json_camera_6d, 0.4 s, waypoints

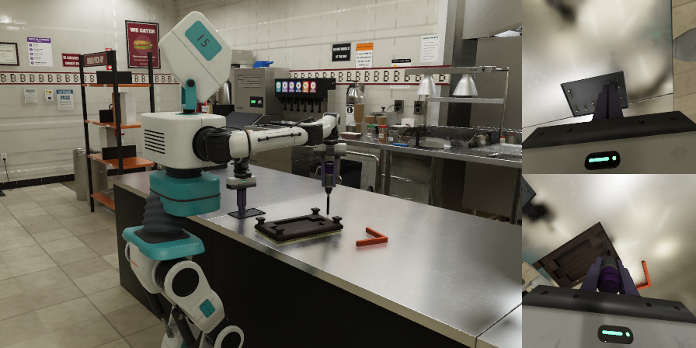R 277 40 1803, 0 98 21, 99 3 -14, 33. L -87 175 1992, 0 98 20, -85 11 -52, 2. Base. Camera 588, 0 -98 -20
{"right": {"position": [0.277, 0.040, 1.803], "rotation": [0.145, -0.203, 0.968, 0.989, 0.031, -0.142], "gripper": 0.033}, "left": {"position": [-0.087, 0.175, 1.992], "rotation": [0.535, 0.165, -0.829, -0.845, 0.107, -0.524], "gripper": 0.002}, "base": [0.000, 0.000, 0.000]}

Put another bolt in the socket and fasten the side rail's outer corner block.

{"right": {"position": [0.277, 0.045, 1.804], "rotation": [0.145, -0.204, 0.968, 0.989, 0.030, -0.142], "gripper": 0.000}, "left": {"position": [-0.087, 0.176, 1.992], "rotation": [0.535, 0.165, -0.829, -0.845, 0.109, -0.524], "gripper": 0.000}, "base": [0.000, 0.000, 0.000]}
